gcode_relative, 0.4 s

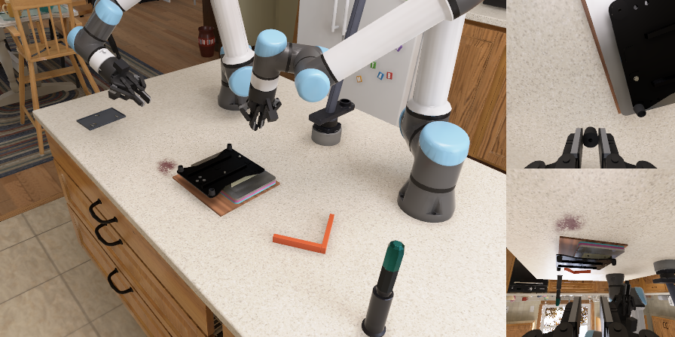R 501 -336 182, -26 83 -50, -96 -29 1, 20. L 277 -47 144, -10 -28 -95, 95 -32 0, 16. Camera 1036 817 761, -54 -62 -57, -76 65 1

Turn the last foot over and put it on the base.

T1 G91 G1 X-13.8 Y8.9 Z3.4 A15.1 B4.1 C-3.0 S23.8
T2 G91 G1 X51.4 Y-28.8 Z27.2 A-13.1 B4.5 C8.1 S8.9
